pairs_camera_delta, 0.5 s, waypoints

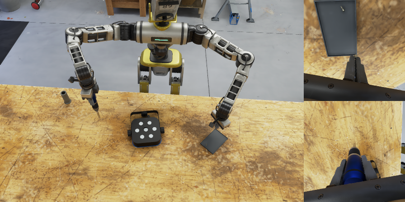R -308 -5 1188, 0 59 81, 8 -81 59, 34. L 387 149 1343, 4 53 85, -47 -74 48, 2. Base. Camera 1245, 0 -59 -81

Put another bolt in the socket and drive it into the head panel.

R: position x=+106 y=-16 z=-18 rotation rx=-0.1 ry=-0.1 rz=+0.0 grip=-10 | L: position x=-84 y=-33 z=-23 rotation rx=-7.7 ry=-15.6 rz=+17.7 grip=-2 | base forward=+0 left=+0 turn_left=+0.0
